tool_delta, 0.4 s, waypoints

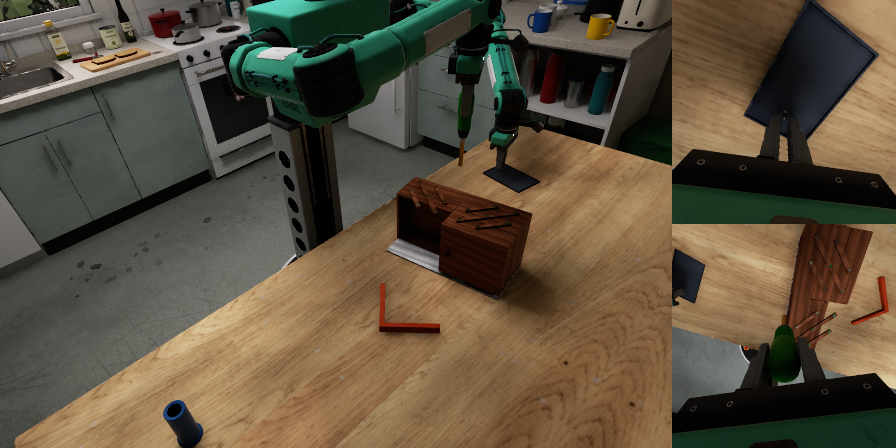R 256 408 913, 0 100 0, -35 0 -94, 34. L 468 751 1215, 0 100 0, -62 0 -79, 10. Base. Camera 1544, -6 61 79, 100 10 0

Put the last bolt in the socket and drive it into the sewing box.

R586492490499501469466 L496501517500500482500 B500500500
